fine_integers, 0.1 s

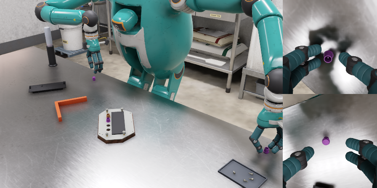R 271 -97 69, 0 -1 -100, 26 97 -1, 47, tips 0 -33 145, 12 31 147, -12 31 147. L 273 736 22, -3 3 -100, 77 -64 -4, 26, tips 0 22 146, 12 -20 146, -12 -21 146. Base. Camera 1082 932 608, -66 -59 -47, -66 75 -1
27115,-9678,6923,-4076,-31126,87,4705,0,-3271,14532,1151,3145,14656,-1152,3145,14656,27295,73550,2217,-28108,-13128,253,2565,0,2204,14573,1151,-2035,14646,-1152,-2106,14637,0,0,0

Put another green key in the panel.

27169,-9677,6997,-4082,-31148,92,4754,0,-3302,14537,1151,3138,14736,-1151,3138,14736,27222,73485,2217,-28106,-13128,230,2585,0,2172,14600,1151,-2107,14631,-1152,-2123,14627,6,1,0
